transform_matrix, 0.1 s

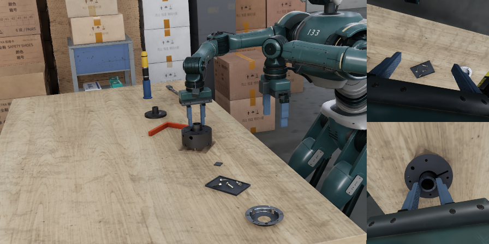R 525 -37 96, 0 0 -100, 100 0 0, 35. L 371 301 201, 0 0 -100, 0 100 0, 110. Base. Camera 935 1546 660, -21 -92 -32, -97 24 -6
right matrix: -0.002 1.000 0.000 0.525 1.000 0.002 0.002 -0.037 0.002 0.000 -1.000 0.096; gripper: 0.035
left matrix: -1.000 0.004 0.002 0.371 0.004 1.000 0.000 0.301 -0.002 0.000 -1.000 0.201; gripper: 0.110
base: 0.000 0.000 0.000

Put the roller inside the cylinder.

right matrix: -0.002 1.000 -0.001 0.525 1.000 0.002 0.004 -0.037 0.004 -0.001 -1.000 0.090; gripper: 0.020
left matrix: -1.000 0.004 0.001 0.371 0.004 1.000 0.000 0.301 -0.001 0.000 -1.000 0.201
